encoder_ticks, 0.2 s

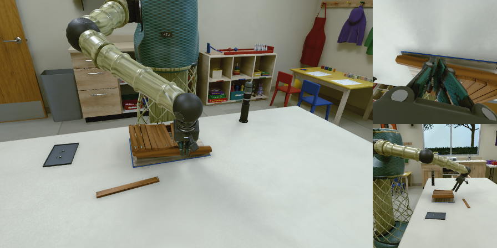R joints 81 11 74 65 113 87 -129, 759 60 67, -47 1 -88, -2 -100 0, 6. Torso joints 736. Base. Camera 1463 4 517, -89 8 -45, 8 100 2
2972,2178,2887,2789,3331,3041,583,6,736,0,0,2048

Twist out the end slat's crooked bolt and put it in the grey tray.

2973,2178,2887,2789,3331,3041,583,0,736,0,0,2048
